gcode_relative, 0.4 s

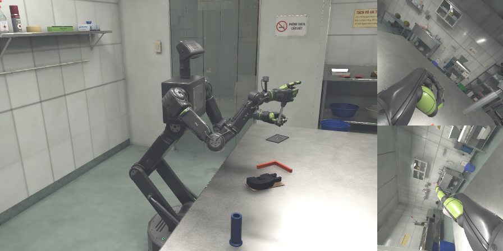R 601 10 454, 21 94 27, 96 -15 -23, 0, tips 65 95 80, 22 55 84, 5 52 82, -12 50 80, -30 55 81. L 577 61 237, 60 -77 -20, -79 -61 -1, 0, tips 18 -41 106, 19 -54 107, 6 -45 62, -10 -43 56, -22 -42 51. Base. Camera 695 -1679 749, -35 89 -30, 93 36 -2

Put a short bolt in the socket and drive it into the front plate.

T2 G91 G1 X-18.6 Y-50.7 Z-10.6 A-7.5 B-1.0 C-6.9 S0.0
